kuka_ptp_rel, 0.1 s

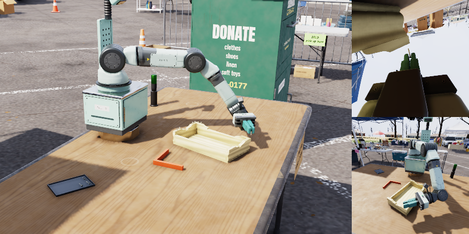R joints -28 86 3 59 -91 85 -36, 628 71 106, 53 -84 -10, 85 53 0, 6. Camera 987 -1631 770, -37 87 -34, 92 39 2

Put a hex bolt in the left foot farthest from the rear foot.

PTP_REL {A1 0.03, A2 -0.27, A3 -0.06, A4 0.82, A5 -0.03, A6 -0.05, A7 0.55}
GRIP(0.2)
